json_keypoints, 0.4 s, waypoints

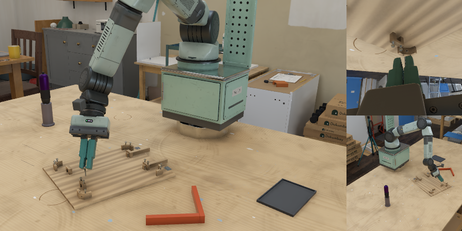R 557 -18 74, 49 30 -82, -58 81 -5, 6. Camera 1094 614 485, -78 -53 -33, -57 82 2
{"arm": {"points": [498.2, -54.4, 171.6, 564.8, -28.7, 74.3, 549.7, -7.4, 73.0]}}

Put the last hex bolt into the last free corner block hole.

{"arm": {"points": [498.8, -55.6, 166.6, 564.5, -28.5, 69.4, 553.2, -11.9, 68.5]}}
